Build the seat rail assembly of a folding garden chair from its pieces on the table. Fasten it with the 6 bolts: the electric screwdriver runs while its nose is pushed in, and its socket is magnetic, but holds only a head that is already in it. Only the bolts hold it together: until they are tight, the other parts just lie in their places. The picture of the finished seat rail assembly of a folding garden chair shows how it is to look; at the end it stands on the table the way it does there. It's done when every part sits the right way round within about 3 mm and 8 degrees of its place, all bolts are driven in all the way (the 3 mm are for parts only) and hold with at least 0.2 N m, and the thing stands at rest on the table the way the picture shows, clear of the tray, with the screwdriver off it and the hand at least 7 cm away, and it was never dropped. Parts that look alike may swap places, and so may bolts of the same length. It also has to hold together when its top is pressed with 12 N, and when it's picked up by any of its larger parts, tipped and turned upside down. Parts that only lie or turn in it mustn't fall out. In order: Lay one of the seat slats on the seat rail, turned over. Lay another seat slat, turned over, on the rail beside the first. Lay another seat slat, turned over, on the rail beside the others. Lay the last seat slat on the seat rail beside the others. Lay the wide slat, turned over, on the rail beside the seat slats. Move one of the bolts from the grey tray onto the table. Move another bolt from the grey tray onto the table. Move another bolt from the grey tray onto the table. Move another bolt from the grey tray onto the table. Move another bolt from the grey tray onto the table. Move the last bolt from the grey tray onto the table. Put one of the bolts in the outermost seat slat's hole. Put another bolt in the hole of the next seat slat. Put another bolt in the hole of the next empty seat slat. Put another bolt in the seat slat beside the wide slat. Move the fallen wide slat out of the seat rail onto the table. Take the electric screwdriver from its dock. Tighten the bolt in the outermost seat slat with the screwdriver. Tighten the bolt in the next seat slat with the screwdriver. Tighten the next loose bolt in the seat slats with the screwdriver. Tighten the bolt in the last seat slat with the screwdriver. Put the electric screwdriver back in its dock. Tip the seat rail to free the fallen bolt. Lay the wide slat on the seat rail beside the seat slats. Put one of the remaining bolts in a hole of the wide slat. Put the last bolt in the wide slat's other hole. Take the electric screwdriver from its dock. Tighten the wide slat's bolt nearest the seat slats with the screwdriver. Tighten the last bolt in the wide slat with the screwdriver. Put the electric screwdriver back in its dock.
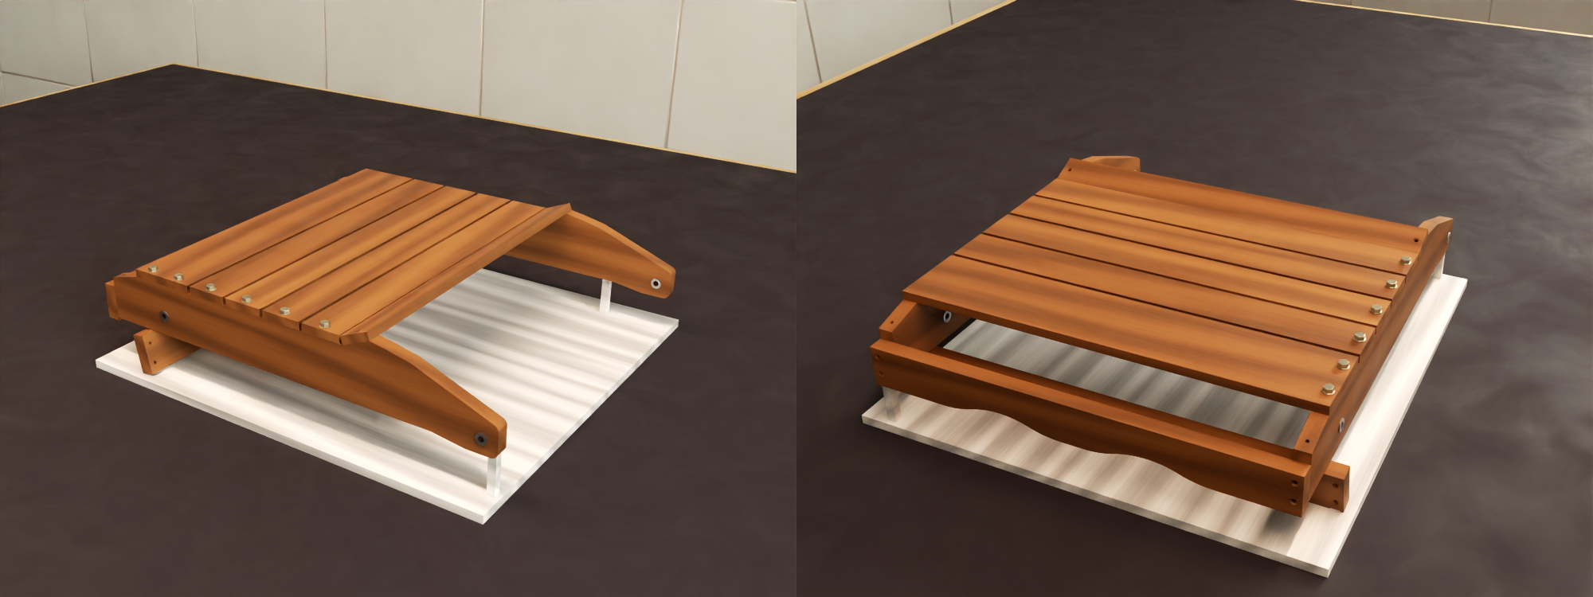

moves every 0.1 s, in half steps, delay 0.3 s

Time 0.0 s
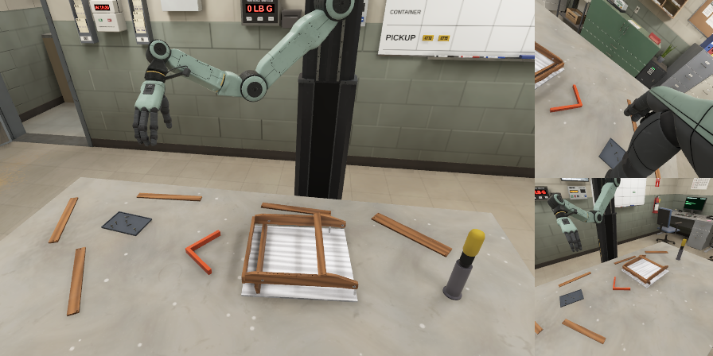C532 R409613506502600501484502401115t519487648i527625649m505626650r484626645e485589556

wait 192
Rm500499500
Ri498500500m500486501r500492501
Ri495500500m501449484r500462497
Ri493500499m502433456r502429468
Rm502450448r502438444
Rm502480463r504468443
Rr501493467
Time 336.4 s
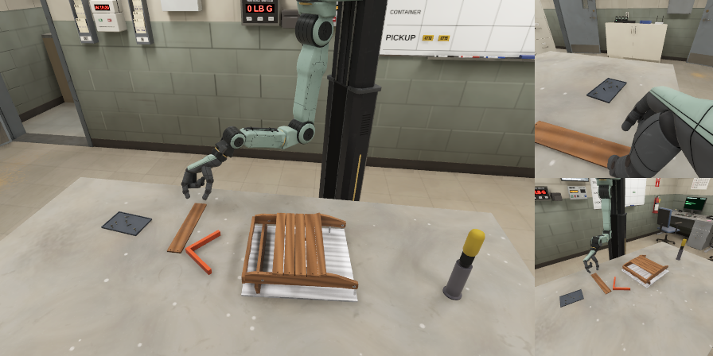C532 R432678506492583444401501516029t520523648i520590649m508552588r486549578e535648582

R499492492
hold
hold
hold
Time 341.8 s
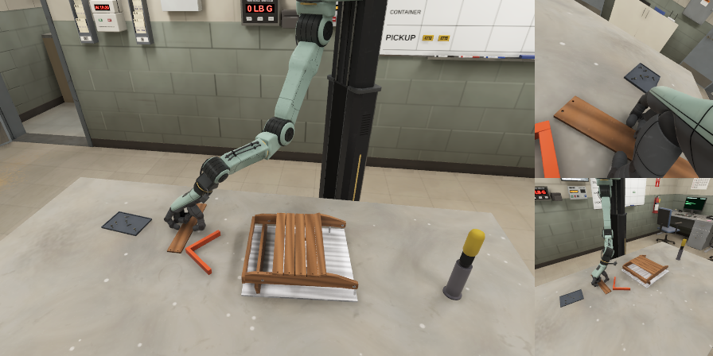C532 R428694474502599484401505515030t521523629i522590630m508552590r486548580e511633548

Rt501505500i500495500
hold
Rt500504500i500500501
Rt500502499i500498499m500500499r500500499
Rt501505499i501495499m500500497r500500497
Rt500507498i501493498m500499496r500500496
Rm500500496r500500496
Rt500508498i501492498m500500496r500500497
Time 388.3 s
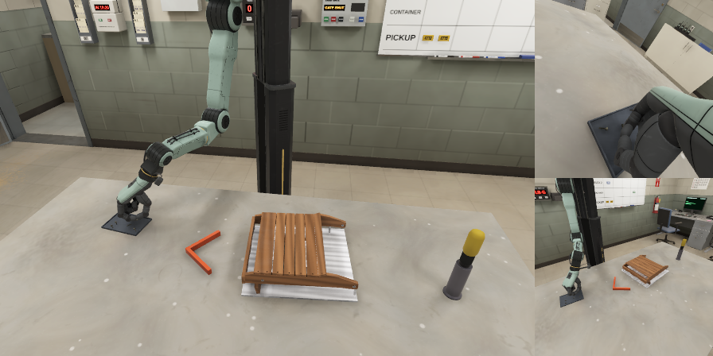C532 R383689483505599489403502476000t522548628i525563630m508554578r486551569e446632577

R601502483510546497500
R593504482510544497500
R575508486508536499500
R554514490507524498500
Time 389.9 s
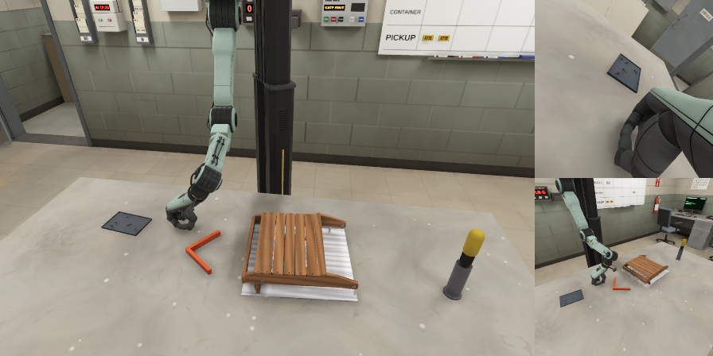C532 R424694476500600499408501540000t522548628i525563630m508554578r486551569e457621551

Rt500493501i499508501m500497506r500498507
Rt500496501m500499505r500499507
hold
Rm500500503r500500503
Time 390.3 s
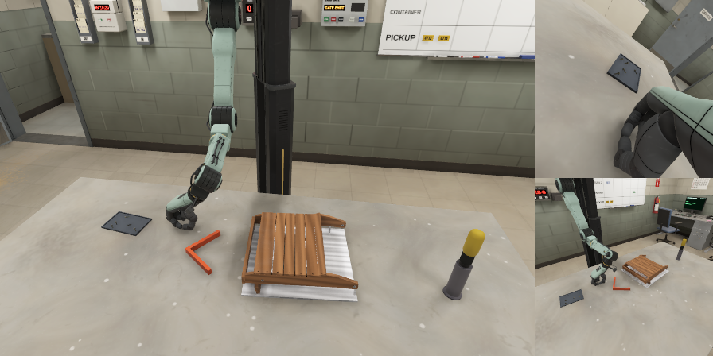C532 R424694476501600499408501540000t522544628i525567630m508554579r486550572e457621551

Ri500501500m500500503
hold
Rm500500503
Rm500500503
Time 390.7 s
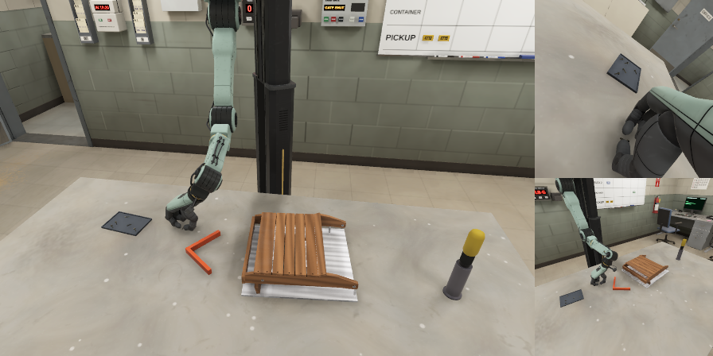C532 R424694476501600499408501540003t522540629i524572631m508552585r486548579e457621551

hold
Rm500501501
hold
hold
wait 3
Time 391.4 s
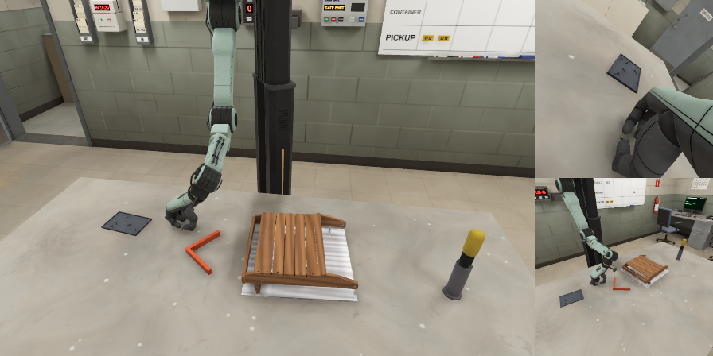C532 R424694476501600499408501540003t522540629i524573631m508553590r486548579e457621551

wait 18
R499492502500498500500
R497480500500496500500
R487480500498482499500
R472488500498462499500
R458494505497448498500
R451494504495436496500
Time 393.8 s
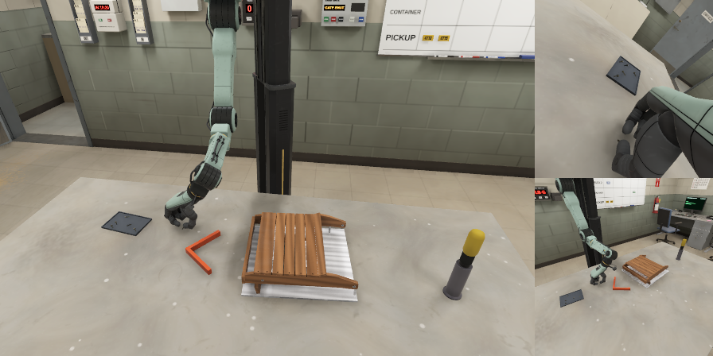C532 R423691476501600499407501537003t522540629i524573631m508553590r486548579e457622552

R449494503495434496500
R452496503497436498500
R456496501496440499500
R457496499494444498500
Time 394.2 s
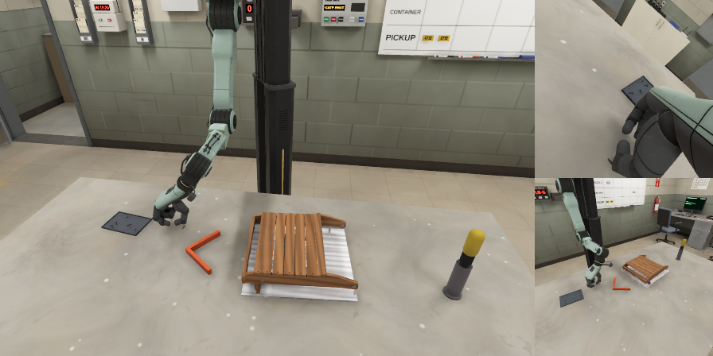C532 R415690477504600498400504502003t522540629i524573631m508553590r486548579e454628565

R459496500495446496500
R460498502495446496500
R462496500495450496500
R463496501495452496500
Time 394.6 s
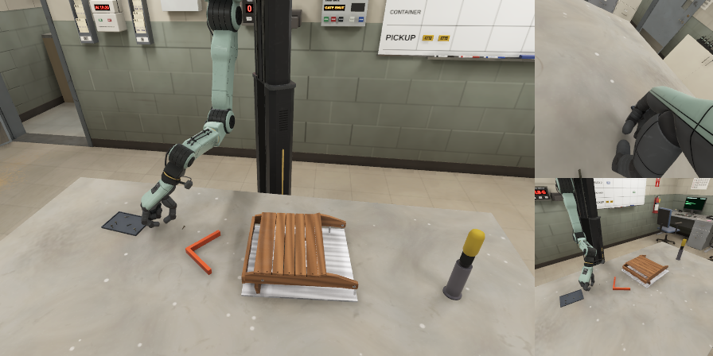C532 R404689477508600499413507452003t522540629i524573631m508553590r486548579e451632576

R463498501497452498500
R463498501497452498500
R462496500495452496500
R460496502495452496500
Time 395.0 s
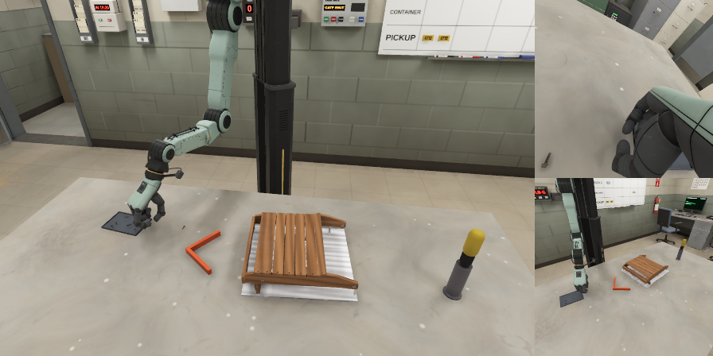C532 R396689478511599501438508422003t522540629i524573631m508553590r486548579e446633579

R460496502497450498500
R460496502497448498500
R459496500497446498500
R456496501498444496500
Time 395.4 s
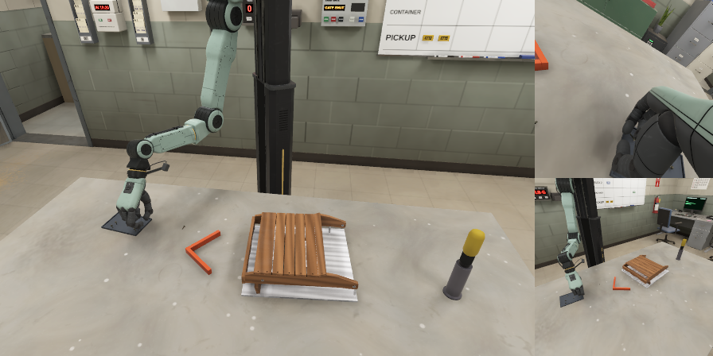C532 R388688478513599502467506406003t522540629i524573631m508553590r486548579e438630576

R460494502498448496500
R464494500497454498500
R470496499497458498500
R474496500498464499500
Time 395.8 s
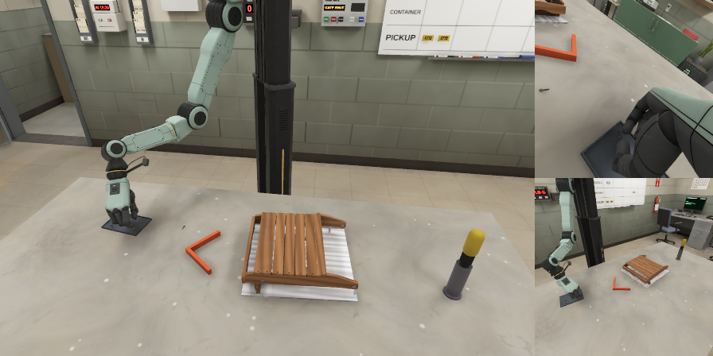C532 R379687478513599506509504401003t522540629i524573631m508553590r486548579e424622567

R476496501498470499500
R482498501500478497500
R487498500501486498500
R494498501500492500500
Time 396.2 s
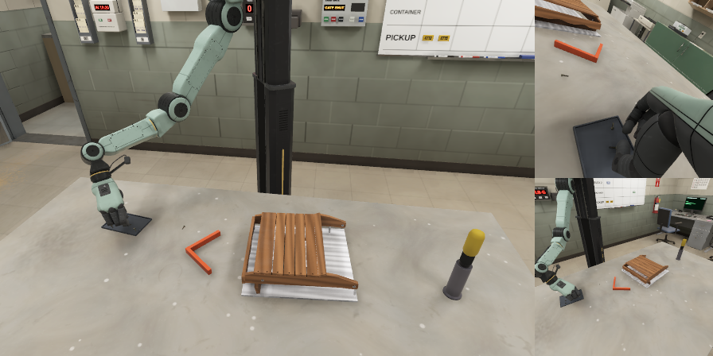C532 R371686478513599508543501410003t522540629i524573631m508553590r486548579e409610558

hold
hold
hold
hold
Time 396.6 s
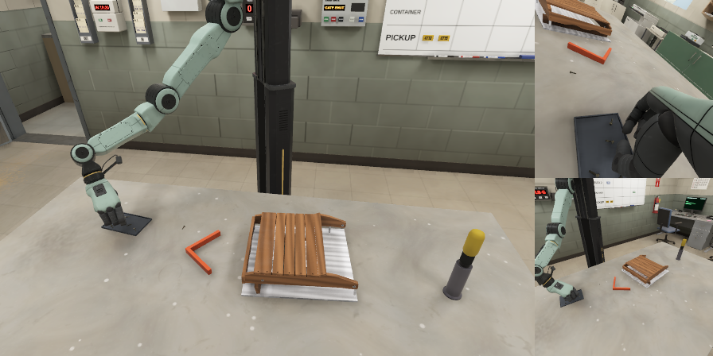C532 R369686478514599509552500415003t522540629i524573631m508553590r486548579e401599552

hold
hold
R500500500
hold
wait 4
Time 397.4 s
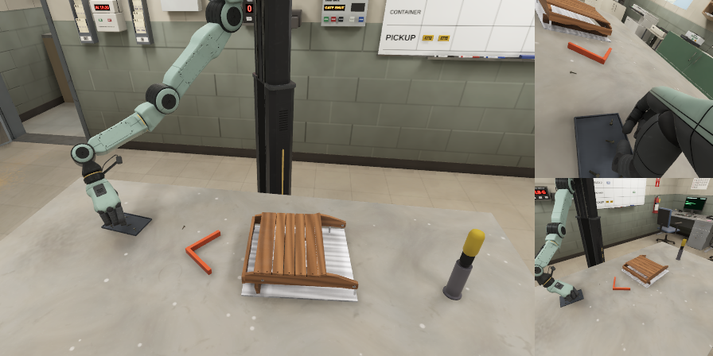C532 R369686478513599509552500415003t522540629i524573631m508553590r486548579e401599552

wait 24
R502502501i500499500
R507512503
R512522507
R515530510
R514530508
R507522503
R503514500
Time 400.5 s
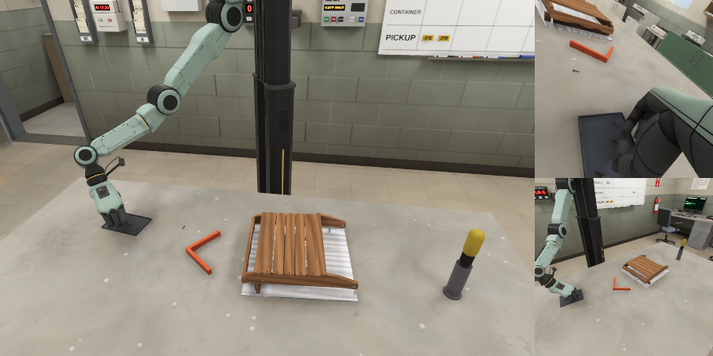C532 R370689478513599509552501415003t522540629i524572631m508553590r486548579e402601552

hold
R500502500502500501500
hold
hold
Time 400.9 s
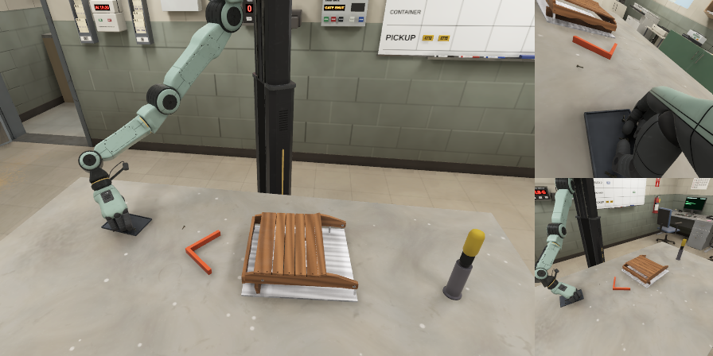C532 R372694479514599509552500414003t522541628i524572631m508553590r486548579e402600552

hold
Rt500503500i500496500
Rt500504500i500495500
hold
Rt500503500i500495500
Rt500503500
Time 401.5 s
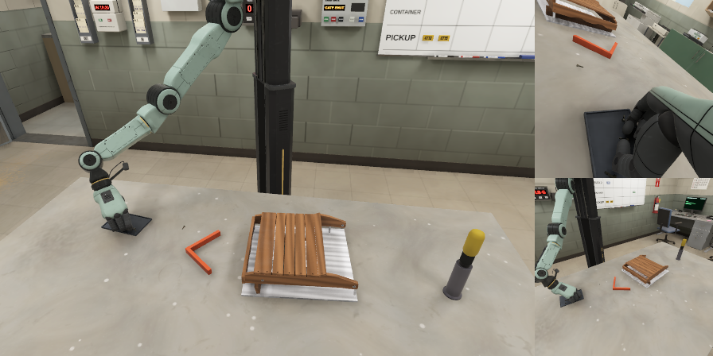C532 R372694479513599509552501415002t522541628i524571631m508553590r486548579e402600551

Rt500503500i500496500
Rt500503500
Rt500504500
Rt500499500
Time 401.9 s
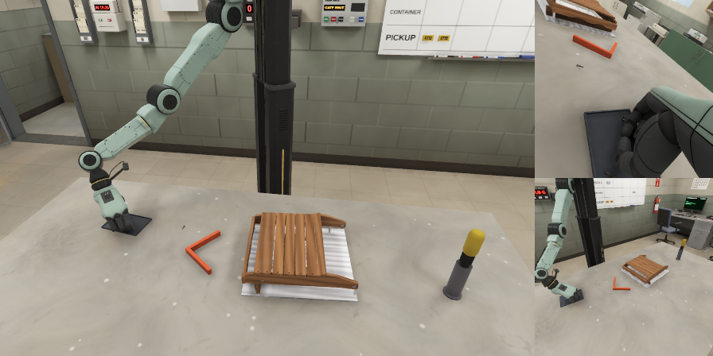C532 R372694479513599509552501415000t522546628i525565630m508553590r486548579e402600551

Rt501501499i501497499m500500498r500500499
Rt501502498i501496498m500499496r500500496
hold
Rm500500496r500500496
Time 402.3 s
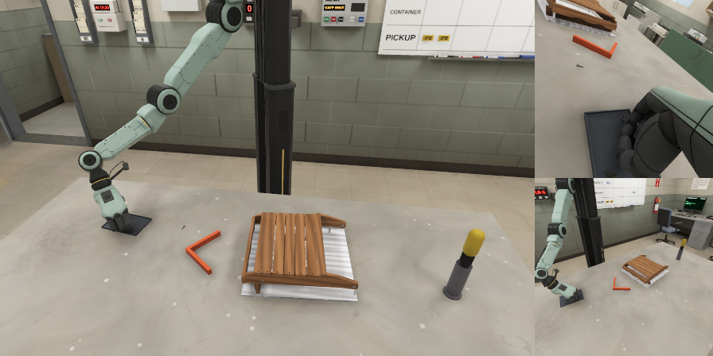C532 R372694479513599509552501415000t522548629i525564631m508553590r486548579e402600552

Rm500500496r500500497
R499500502m500500496r500500497
R500490500m500500496r500501497
R500480500m500500496r500501497
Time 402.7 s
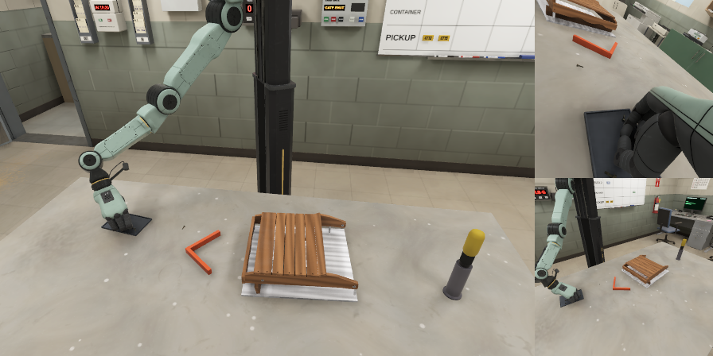C532 R372694479513599509552501415000t523547628i525563630m508552585r486549575e402600552

R500478500m500501497
R500480500r500501498
R500488500m500501499
Rr500501499
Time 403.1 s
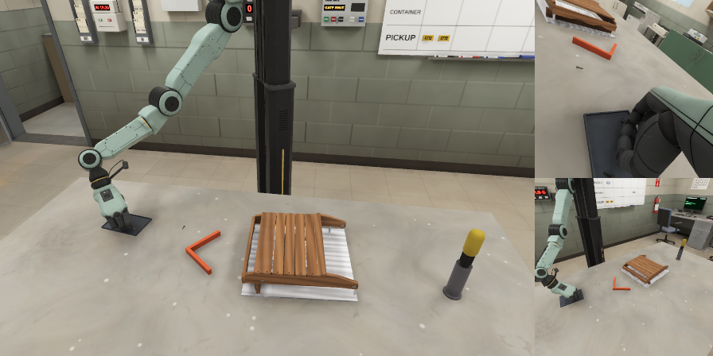C532 R372692479513599509552501415000t523547628i526563630m508552580r486549571e404603553

hold
hold
hold
hold
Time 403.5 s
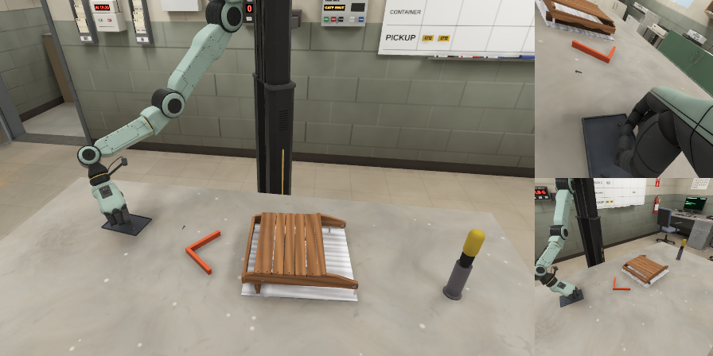C532 R372689479513599509552501414000t523547628i526563630m508553578r486550569e405604554

hold
R504500501500508500500
R512500502500516500500
R520500503502524501500
R525500504500530503500
R526502506500532503500
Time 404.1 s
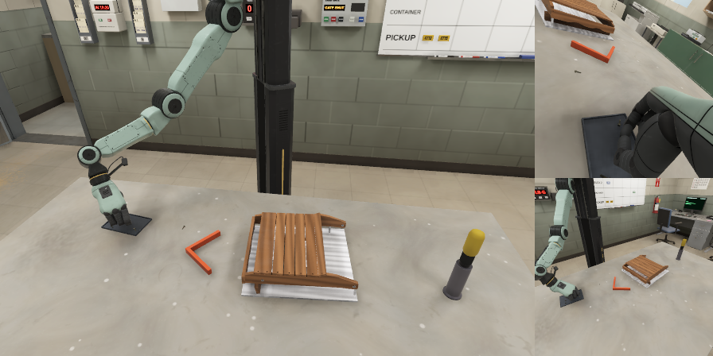C532 R372689479513599509551501414000t523547628i526563630m508553578r486551569e406606555

R529502505503538502500
R535500505503544502500
R539502506500548503500
R542502508500550503500
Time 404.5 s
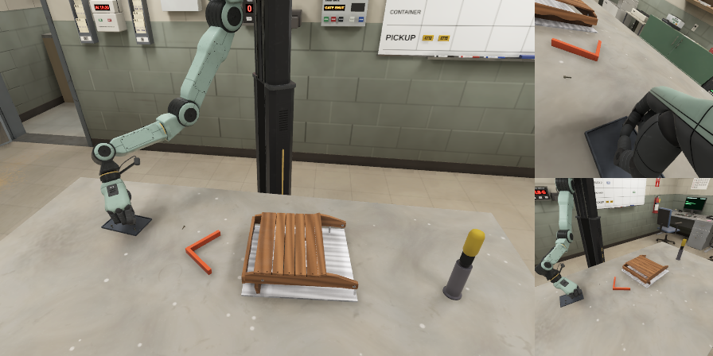C532 R377689480513599507530503405000t523547628i526563630m508553578r486551569e418618564

R542502508503552502500
R542500505503554502500
R539500506502550504500
R539502506502548504500t500503499
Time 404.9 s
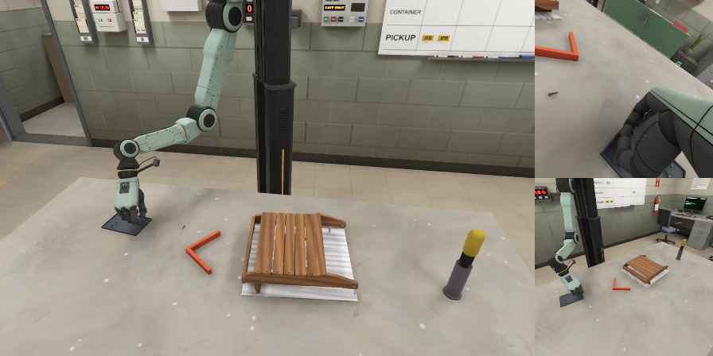C532 R386689482513599504494505400000t523547628i526563630m508553578r486551569e433629575

R537502504503548502500
R537500504503548502500
R539500506503548502500
R539502506503548502500
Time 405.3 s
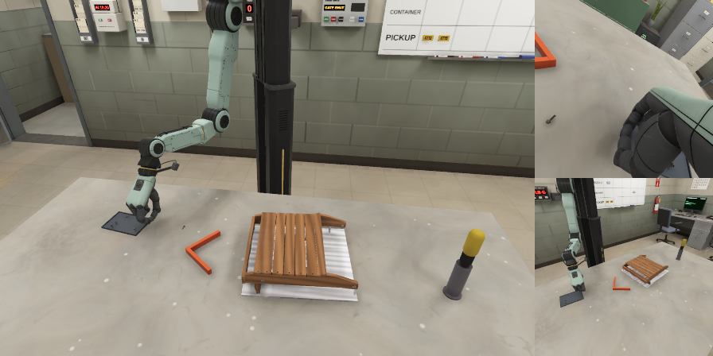C532 R395689483512599501455506411000t523547628i526562630m508553578r486551569e445633584

R539502506503550502500
R540502504503552502500
R542500505503552502500
R545500505503556502500
